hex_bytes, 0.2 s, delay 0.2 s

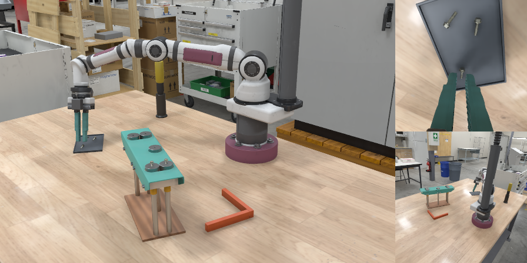R -403 564 1398, -4 97 -25, 98 -1 -19, 12. Camera 600, -1 36 93, 100 2 0

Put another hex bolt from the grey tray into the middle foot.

80980582A7FD8007F0D89
